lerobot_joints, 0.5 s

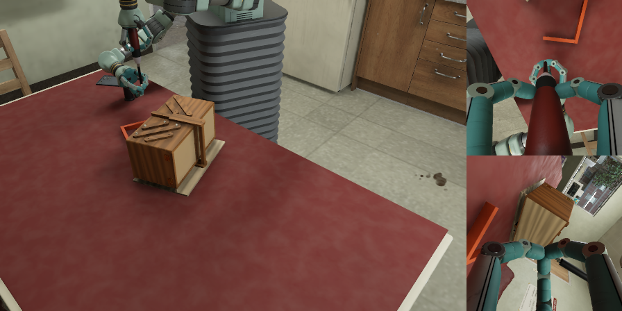R joints 48 0 -52 48 -91 91 59, 466 168 128, -40 90 -20, -8 18 98, 0, tips 0 -7 131, 7 4 132, -7 4 132. L joints 103 37 -95 109 -115 110 76, 464 165 294, 0 1 -100, 76 65 1, 26, tips 0 23 132, 18 -9 132, -18 -8 132. Torso joints 395. Base. Camera 634 1547 835, -29 -74 -61, -93 37 -1
{"right_j1.pos": 48.2, "right_j2.pos": 0.1, "right_j3.pos": -52.2, "right_j4.pos": 48.5, "right_j5.pos": -91.0, "right_j6.pos": 91.5, "right_j7.pos": 59.3, "right_grip.pos": 0, "right_thumb_x.pos": 0.0, "right_thumb_y.pos": -7.4, "right_thumb_z.pos": 131.3, "right_index_x.pos": 6.7, "right_index_y.pos": 3.9, "right_index_z.pos": 132.1, "right_middle_x.pos": -7.2, "right_middle_y.pos": 3.6, "right_middle_z.pos": 132.1, "left_j1.pos": 103.5, "left_j2.pos": 37.4, "left_j3.pos": -94.8, "left_j4.pos": 109.2, "left_j5.pos": -114.9, "left_j6.pos": 109.7, "left_j7.pos": 76.4, "left_grip.pos": 18, "left_thumb_x.pos": 0.0, "left_thumb_y.pos": 23.3, "left_thumb_z.pos": 131.9, "left_index_x.pos": 18.1, "left_index_y.pos": -9.1, "left_index_z.pos": 131.8, "left_middle_x.pos": -17.6, "left_middle_y.pos": -8.4, "left_middle_z.pos": 131.8, "t1.pos": 395.2, "forward.pos": 0.0, "left.pos": 0.0, "turn_left.pos": 0.0}

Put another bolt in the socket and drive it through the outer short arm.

{"right_j1.pos": 48.2, "right_j2.pos": 0.1, "right_j3.pos": -52.1, "right_j4.pos": 48.6, "right_j5.pos": -91.0, "right_j6.pos": 91.5, "right_j7.pos": 59.4, "right_grip.pos": 0, "right_thumb_x.pos": 0.0, "right_thumb_y.pos": -5.9, "right_thumb_z.pos": 130.7, "right_index_x.pos": 2.9, "right_index_y.pos": 1.9, "right_index_z.pos": 129.6, "right_middle_x.pos": -3.3, "right_middle_y.pos": 1.7, "right_middle_z.pos": 129.6, "left_j1.pos": 103.2, "left_j2.pos": 37.4, "left_j3.pos": -94.9, "left_j4.pos": 109.4, "left_j5.pos": -115.1, "left_j6.pos": 109.5, "left_j7.pos": 76.7, "left_grip.pos": 8, "left_thumb_x.pos": 0.0, "left_thumb_y.pos": 8.2, "left_thumb_z.pos": 122.9, "left_index_x.pos": -0.7, "left_index_y.pos": 2.7, "left_index_z.pos": 116.6, "left_middle_x.pos": 0.4, "left_middle_y.pos": 3.6, "left_middle_z.pos": 116.8, "t1.pos": 395.2, "forward.pos": 0.1, "left.pos": 0.0, "turn_left.pos": 0.0}
